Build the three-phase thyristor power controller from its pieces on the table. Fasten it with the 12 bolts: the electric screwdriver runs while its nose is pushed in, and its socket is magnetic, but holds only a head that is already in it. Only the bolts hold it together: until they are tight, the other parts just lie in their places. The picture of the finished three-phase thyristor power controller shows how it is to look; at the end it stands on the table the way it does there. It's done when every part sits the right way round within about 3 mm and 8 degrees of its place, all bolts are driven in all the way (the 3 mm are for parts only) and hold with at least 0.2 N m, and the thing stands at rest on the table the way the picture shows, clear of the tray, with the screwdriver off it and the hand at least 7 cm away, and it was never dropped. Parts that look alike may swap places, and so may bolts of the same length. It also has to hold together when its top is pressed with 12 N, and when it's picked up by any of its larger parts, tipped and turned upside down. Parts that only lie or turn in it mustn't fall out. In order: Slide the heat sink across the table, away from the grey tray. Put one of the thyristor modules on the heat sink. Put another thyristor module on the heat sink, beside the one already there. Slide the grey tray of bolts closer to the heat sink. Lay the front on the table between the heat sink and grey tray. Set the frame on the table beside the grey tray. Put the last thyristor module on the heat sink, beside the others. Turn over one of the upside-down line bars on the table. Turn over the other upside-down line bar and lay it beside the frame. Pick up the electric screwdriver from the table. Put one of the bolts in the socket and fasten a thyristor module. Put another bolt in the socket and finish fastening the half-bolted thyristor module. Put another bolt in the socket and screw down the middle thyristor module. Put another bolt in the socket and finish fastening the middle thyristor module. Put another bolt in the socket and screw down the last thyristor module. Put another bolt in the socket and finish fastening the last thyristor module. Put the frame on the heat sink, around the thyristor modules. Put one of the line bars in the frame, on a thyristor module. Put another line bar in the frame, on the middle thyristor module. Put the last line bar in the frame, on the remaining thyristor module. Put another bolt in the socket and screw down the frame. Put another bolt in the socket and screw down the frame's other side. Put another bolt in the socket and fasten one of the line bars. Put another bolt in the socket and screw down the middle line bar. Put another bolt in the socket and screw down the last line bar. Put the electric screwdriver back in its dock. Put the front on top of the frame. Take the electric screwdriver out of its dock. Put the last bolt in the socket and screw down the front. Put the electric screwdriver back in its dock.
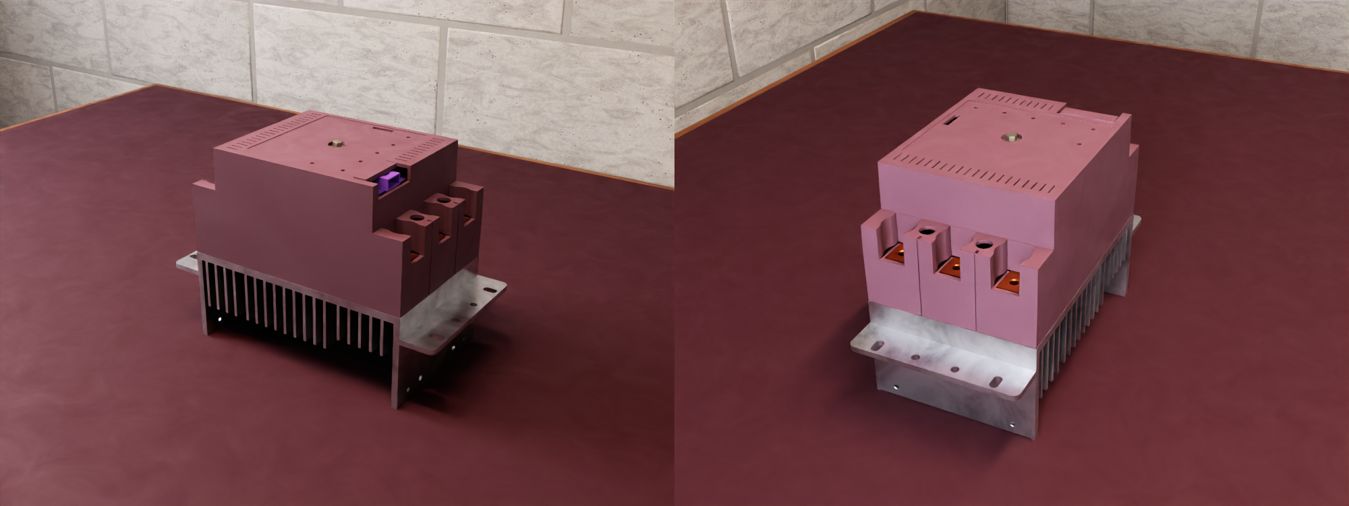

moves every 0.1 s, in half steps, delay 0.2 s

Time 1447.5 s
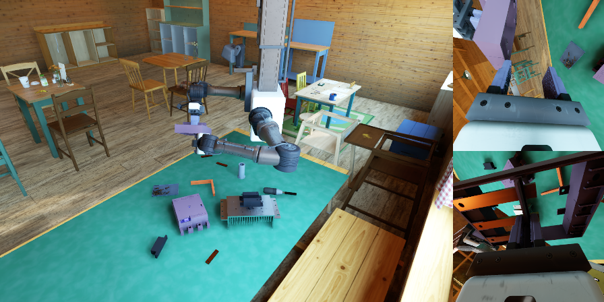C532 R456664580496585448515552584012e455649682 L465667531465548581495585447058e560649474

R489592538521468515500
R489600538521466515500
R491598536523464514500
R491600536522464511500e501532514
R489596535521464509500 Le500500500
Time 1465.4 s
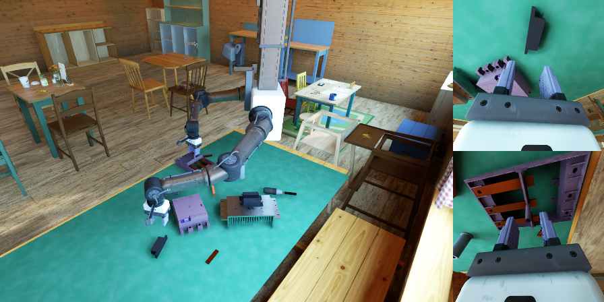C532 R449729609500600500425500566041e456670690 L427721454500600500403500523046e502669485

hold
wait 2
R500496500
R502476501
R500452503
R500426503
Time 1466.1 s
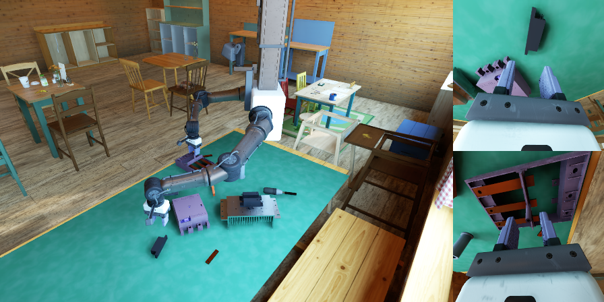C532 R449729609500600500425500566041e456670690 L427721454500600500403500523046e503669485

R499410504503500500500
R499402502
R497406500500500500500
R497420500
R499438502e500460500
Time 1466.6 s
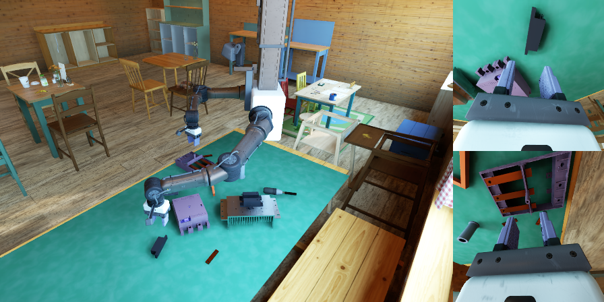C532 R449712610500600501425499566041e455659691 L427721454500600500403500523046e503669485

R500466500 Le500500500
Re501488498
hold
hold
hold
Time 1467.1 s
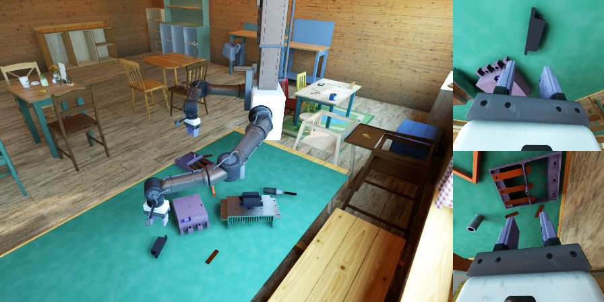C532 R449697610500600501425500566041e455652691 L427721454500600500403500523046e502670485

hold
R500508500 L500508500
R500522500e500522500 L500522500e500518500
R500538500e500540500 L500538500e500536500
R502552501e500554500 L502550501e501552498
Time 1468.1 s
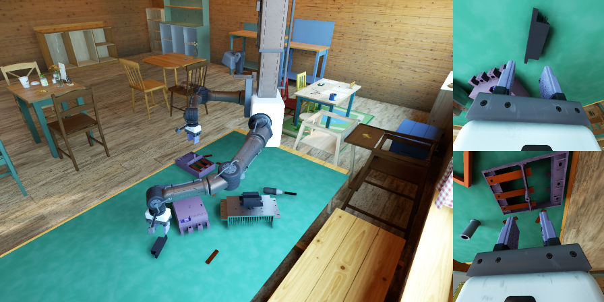C532 R449708610500600501425499566041e455664691 L427733454500600500403500523046e502682485

hold
hold
hold
R500502500
hold
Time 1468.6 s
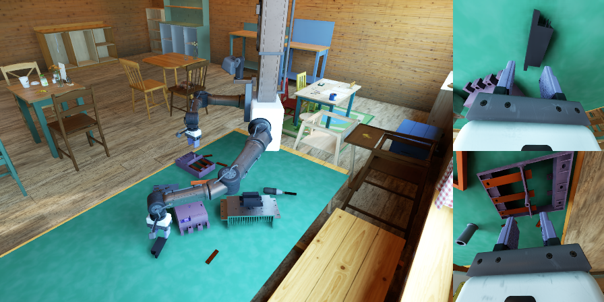C532 R449715610500600501425499566041e455670691 L427740454500600500403500523046e502688485

hold
L500498500
hold
L501500498e501510498
hold
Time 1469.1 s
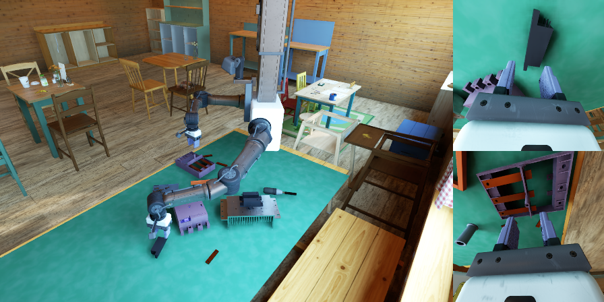C532 R449716610500600501425499566041e455670691 L427740454500600500403500523046e502688485

hold
hold
hold
hold
hold
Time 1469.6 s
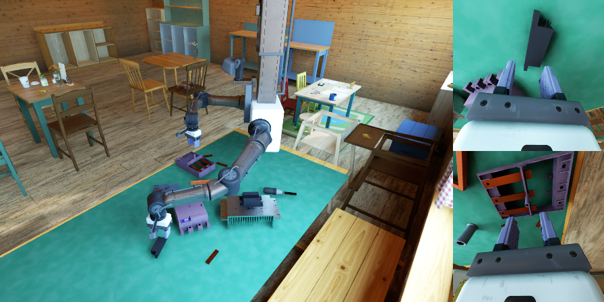C532 R449716610500600500425500566041e455671691 L427740454500600500403500523046e503689485

hold
L495502496
L486508489
L478510482
L475510480
L482508485
hold
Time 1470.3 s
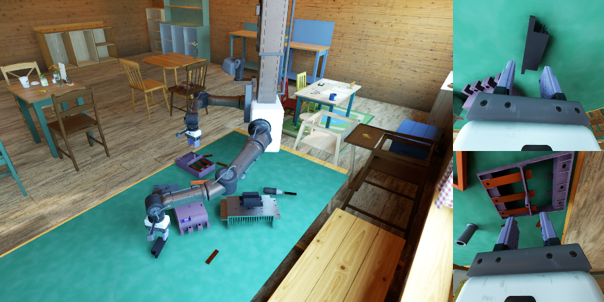C532 R449716610500600501425500566041e455671691 L425741452500600500403500523046e498690488

L500502497
hold
hold
hold
hold
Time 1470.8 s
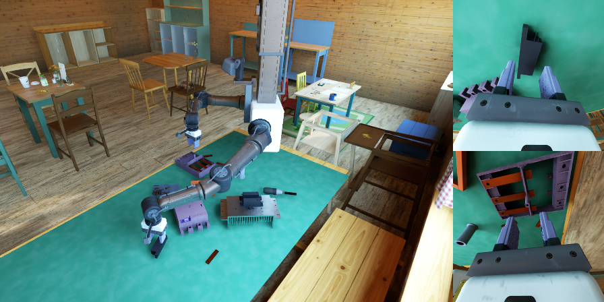C532 R449716610500600501425500566041e455671691 L423742450500600500403500523046e493690491

hold
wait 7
L500504500
L500516500
L501530498502500501500
L504542498
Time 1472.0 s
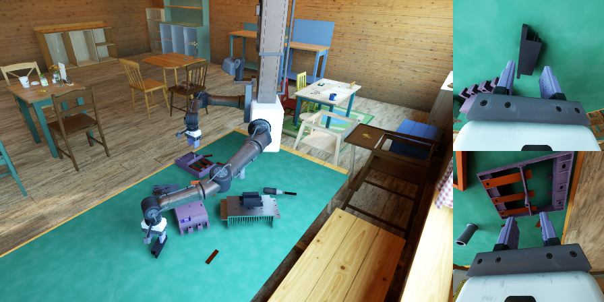C532 R449716610500600501425499566041e455671691 L422743450500600500403500523046e493690491

L505546497
L503540497
L500528500
L500522500
L500518500
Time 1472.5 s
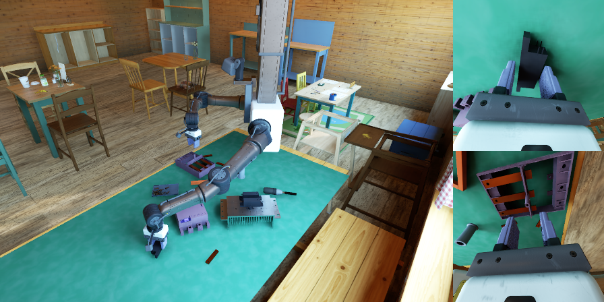C532 R449716610500600501425500566041e455671691 L423752449500600500403500523046e491694493

L500512500
hold
L500500500500500500460
L500500500500500500460
L500500500500500500460
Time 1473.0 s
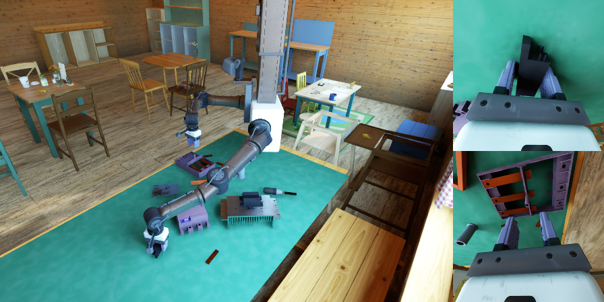C532 R449716610500600501425499566041e455671691 L423756449500600500403500523046e489696495

hold
hold
L500500500500500500463
hold
hold
hold
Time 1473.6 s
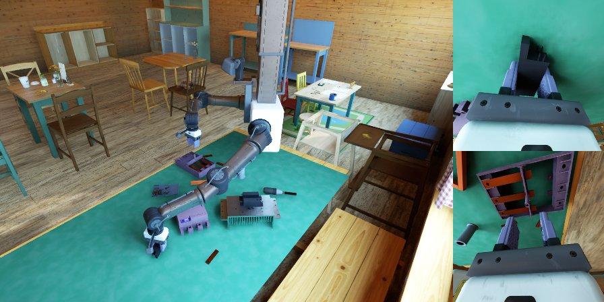C532 R449716610500600501425499566041e455671691 L423756449500600500403500523036e489696495

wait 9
L504500498499502502500
L515498497500508500500
L529496496500516500500
L545498493500522500500
L552498491500526500500
L555500491500528500500
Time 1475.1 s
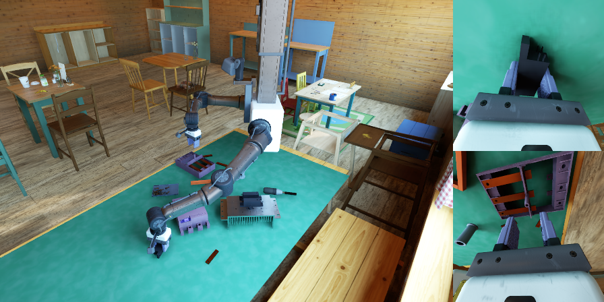C532 R449716610500600501425499566041e455671691 L426756449500600500404500528036e495696491

L554500495502528501500
L554500495503528500500
L546498494501524498500
L525498498
L506500499500504500500
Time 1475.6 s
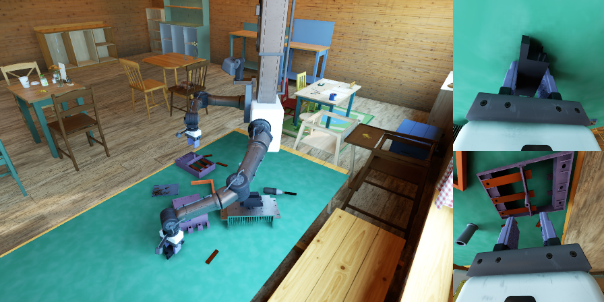C532 R449716610500600500425500566041e455671691 L440756447499600500414499551036e513694481

hold
hold
hold
L504498498500502500500
L510498498500504500500
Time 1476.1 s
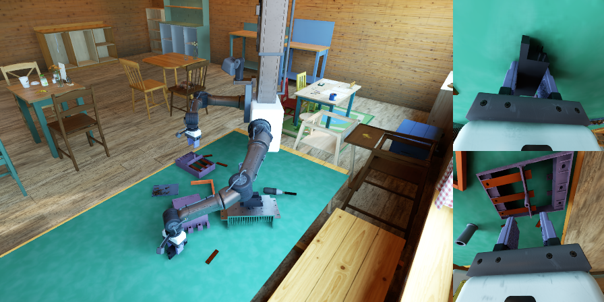C532 R449716610500600501425499566041e455671691 L443756447500600500417500556036e516693480

L517500496500508500500
L519500495500510500500
L519498495500510500500
L517498496500508500500
L517498496500508500500
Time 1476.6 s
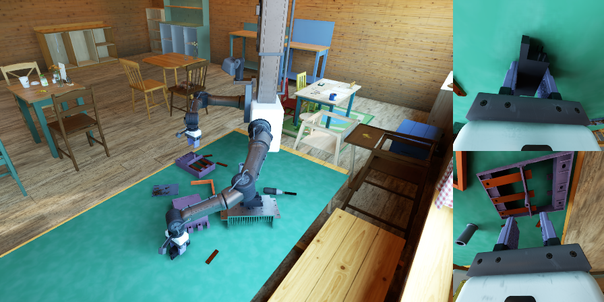C532 R449716610500600501425500566041e455671691 L446756446500600500421500561036e519691478

L518498497500508500500
L517500498500508500500
L515502497500508500500
L510500498500506500500
L506500499
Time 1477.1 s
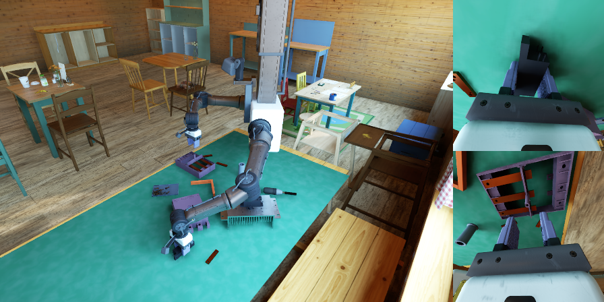C532 R449716610500600500425500566041e455671691 L451756445500600500425500567036e523689477

L503500500500502500500
hold
hold
L498498499500500500514
L498498499500500500510
hold
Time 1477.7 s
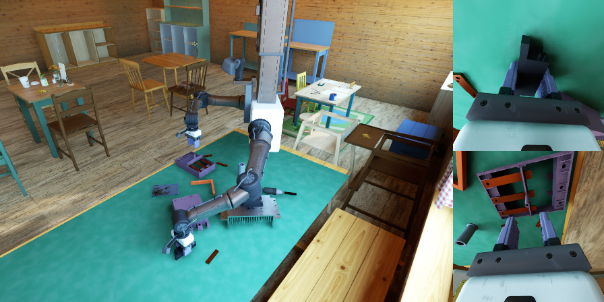C532 R449716610500600501425500566041e455671691 L452756445500600500427500569036e525688476

L500500500
hold
hold
hold
L500496500
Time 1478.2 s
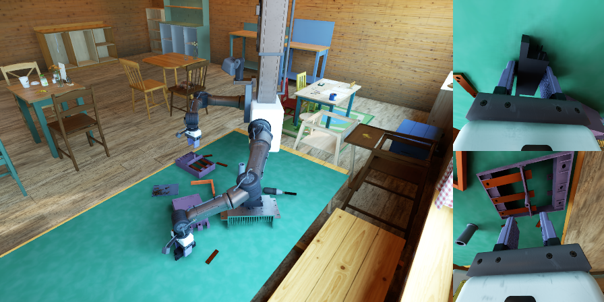C532 R449716610500600501425499566041e455671691 L452756445499600500427500569046e525688476

L500486500
L499478502
L500474500
L500474500
L500474500
L499474502
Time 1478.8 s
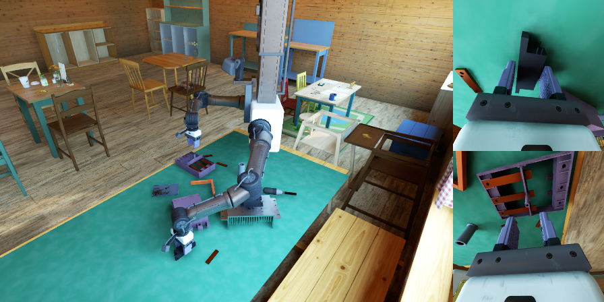C532 R449716610500600501425500566041e455671691 L452753445500600500427500569046e525687476

L500476500
L500476500
L500478500
L502478501
L502478501
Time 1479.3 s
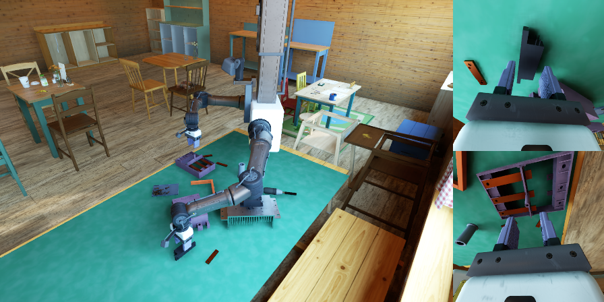C532 R449716610500600501425499566041e455671691 L452746445500600500427500569046e527685476

L500484500
hold
hold
hold
hold
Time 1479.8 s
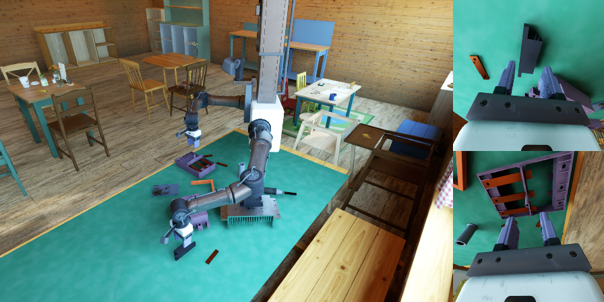C532 R449716610500600501425499566041e455671691 L452741445499600500427500569046e528684475

L500498500
L499486502
L499474502
L497476500
hold
L500498500
hold
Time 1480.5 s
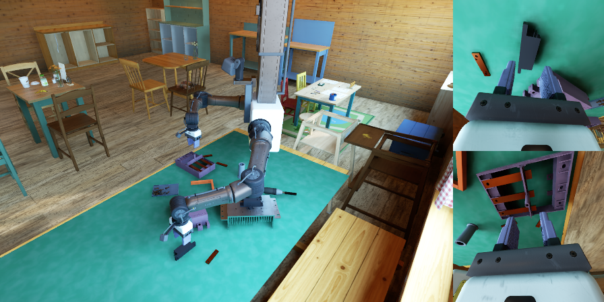C532 R449716610500600501425499566041e455671691 L452737445499600500427500569046e528683475

hold
hold
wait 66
L500496500501498498540
L500478503499486494540
L499460507496472489540
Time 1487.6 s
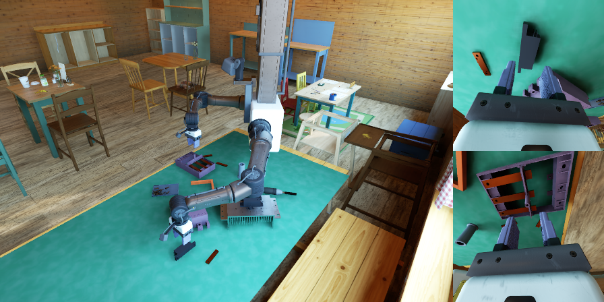C532 R449716610500600501425499566041e455671691 L452737445500600500427500569046e528683475

L498452512490456484540
L498456514487444481540
L496464515481438482534
L494474513480442483500
L496488507486464489500
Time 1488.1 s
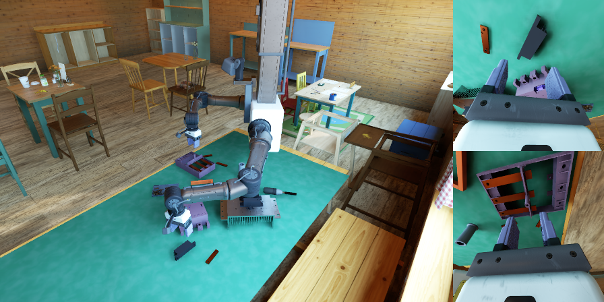C532 R449716610500600501425499566041e455671691 L452728447511599496411511544069e524683476

L500496503
hold
L500500500
hold
hold
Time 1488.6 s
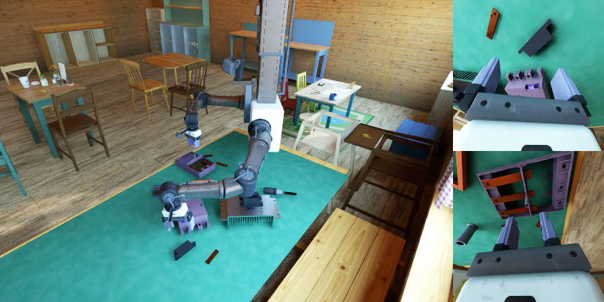C532 R449716610500600501425500566041e455671691 L451724449521597490404522517094e520684477

L499500502497494500500
L500500503493486496500
L499500504490482497500e493496502
L497498503490482497500
L497498503490480497500
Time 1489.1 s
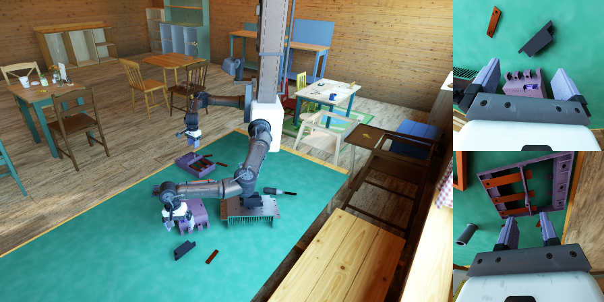C532 R449716610500600500425500566041e455671691 L451724449522597489403523512094e519684477

L497500503488480495500
L499500502493486496500
hold
R500500500 L500500500
hold
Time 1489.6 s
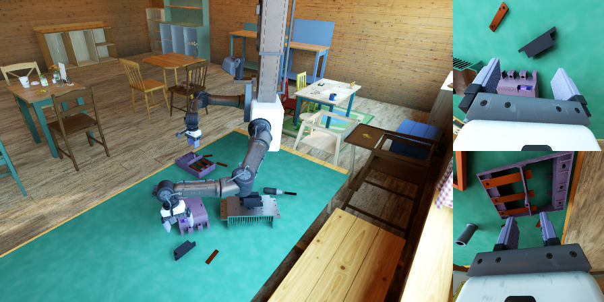C532 R449716610500600501425499566041e455671691 L450724450527595485404527493094e517684478

hold
hold
L499502502491488498500
L496506502475468495500
L493516502464452496500
L491524498457448498500
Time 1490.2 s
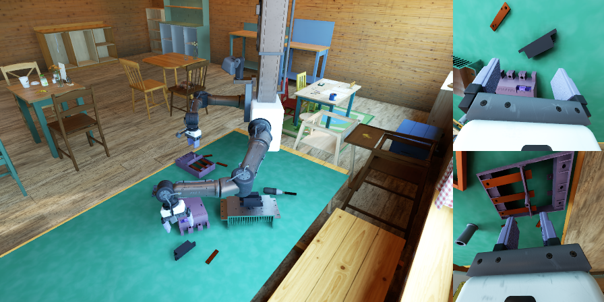C532 R449716610500600500425500566041e455671691 L450724450528594483404527490094e516685478

L491534495456450500500
L491542490453452503500
L492548488456458505500
L495550491464466506500
L497538495476478504500
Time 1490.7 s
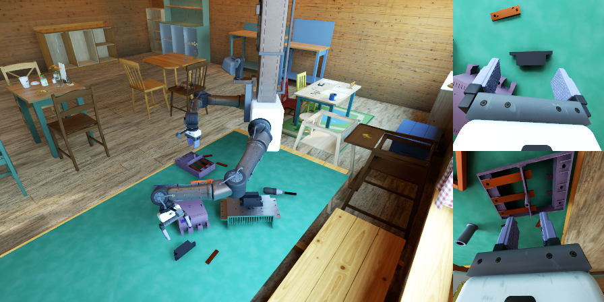C532 R449716610500600501425499566041e455671691 L448732449542583463423511438094e509690482

hold
L500502497
hold
L500500500
hold
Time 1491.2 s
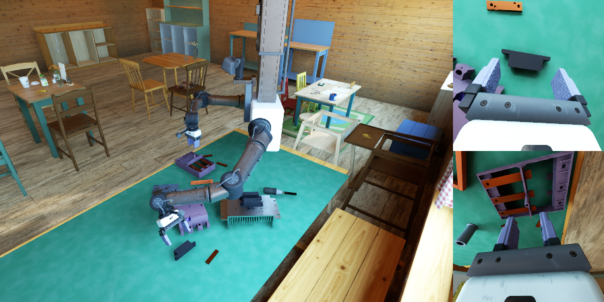C532 R449716610500600501425499566041e455671691 L447739448545579458432500427094e506694484

hold
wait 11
L501506498
L504520495
L508536491
L512552489
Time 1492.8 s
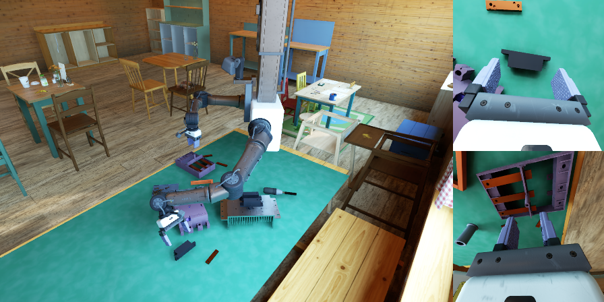C532 R449716610500600501425499566041e455671691 L448739448545579458431500427094e506694484

L515556489
L512546492
L508530494
L503516497
L500504500499500502500
